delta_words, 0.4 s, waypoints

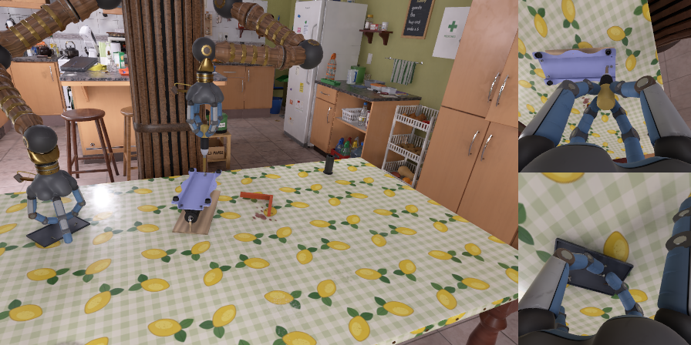R -608 619 881, 1 100 1, 79 -1 61, 13, tips 0 -16 163, 144 0 160, 0 16 163, -146 0 157. L -175 369 1136, 1 100 -5, -65 4 76, 24, tips 0 26 177, 21 -2 178, 0 -17 177, -20 -1 178. Base. Camera 1394, 3 42 91, 100 -6 0

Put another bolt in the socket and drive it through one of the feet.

R down 2 near 1 tipaway 0 close 1t500500500i503500497m500500500r500500500 L up 1 close 15t497466477i463508473m501531478r538507473 B500500500
